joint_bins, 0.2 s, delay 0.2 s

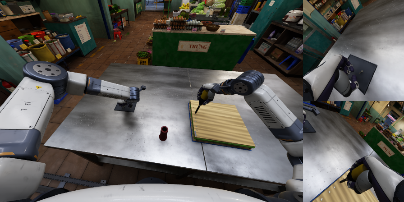R joints 31 57 -19 120 60 -81 24, 513 -285 182, -1 6 -100, 97 26 1, 27, tips 15 24 124, 24 65 126, 6 66 125, -10 43 56, -22 42 51. L joints 94 21 -126 91 61 -78 132, 593 172 27, 0 1 -100, -63 -78 -1, 3, tips 17 -34 106, 18 -60 108, 6 -43 74, -10 -40 66, -22 -39 60. Torso joints 650. Base. Head 0 48. Camera 129 0 600, 67 0 -74, 0 -100 0

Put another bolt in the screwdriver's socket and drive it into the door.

129 127 127 126 127 128 127 31 128 128 128 128 128 128 128 128 128 128 128 128 128 128 128 128 128 128 128 128 128 128 8 128 128 128 128 128 128 128 128 128 128 128 128 128 128 128 128 128 128 128 128 128
